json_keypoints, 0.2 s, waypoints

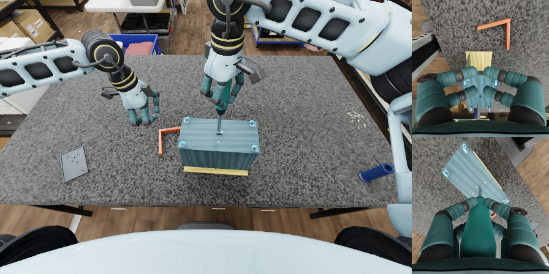R 432 -40 1127, 1 -1 -100, -70 71 -1, 8, tips 21 -11 128, 19 12 129, -19 8 128, -19 -11 128. L 453 170 1021, -2 -21 -98, 100 -7 0, 8, tips 19 12 110, 19 -12 110, -19 -12 109, -19 12 109. Base. Head 0 58. Camera 123 0 1435, 53 0 -85, 0 -100 0
{"right": {"points": [431.4, -38.8, 1247.1, 441.8, -49.7, 1127.2, 422.5, -30.0, 1126.9], "thumb": [21.1, -11.4, 128.0], "index": [18.6, 12.4, 129.2], "middle": [-18.6, 7.6, 127.8], "ring": [-18.6, -10.5, 128.0]}, "left": {"points": [454.4, 194.6, 1138.5, 466.6, 168.7, 1021.2, 438.7, 170.7, 1021.2], "thumb": [18.6, 12.1, 109.5], "index": [18.6, -12.0, 109.7], "middle": [-18.6, -12.1, 109.3], "ring": [-18.6, 12.3, 109.3]}, "base": [0.0, 0.0, 0.000], "head": [0.001, 1.013]}

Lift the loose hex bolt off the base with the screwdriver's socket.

{"right": {"points": [421.1, -6.7, 1255.0, 429.0, -13.2, 1135.0, 415.0, 1.0, 1135.0], "thumb": [18.7, 9.1, 116.2], "index": [18.6, -20.3, 107.3], "middle": [-18.6, -20.0, 108.2], "ring": [-18.6, 18.3, 109.1]}, "left": {"points": [454.3, 195.3, 1138.3, 466.6, 169.5, 1021.0, 438.6, 171.5, 1021.0], "thumb": [18.6, 11.3, 109.4], "index": [18.6, -11.3, 109.6], "middle": [-18.6, -11.6, 109.1]}}
